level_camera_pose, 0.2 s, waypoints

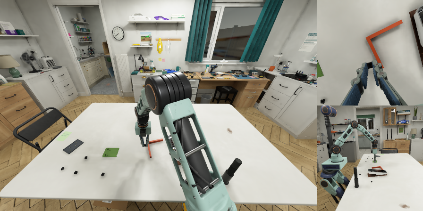R -95 626 475, 0 100 0, 100 0 6, 15. Base. Head 1 33. Camera 725, 0 54 84, 100 0 0
R476656369500600500600500506015 B500500500 E500500

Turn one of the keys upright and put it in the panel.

R486656374500600500597500475009
